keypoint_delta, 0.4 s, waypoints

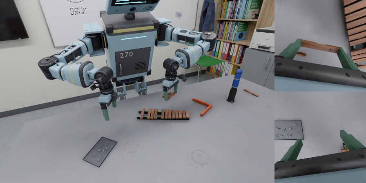R -172 462 625, -1 100 0, 20 0 98, 104. L 189 501 822, 6 100 4, -70 7 -71, 98. Base. Camera 585, -3 49 87, 100 7 0

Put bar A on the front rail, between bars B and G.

R500500500 L367502420536493472436507515 B500500500
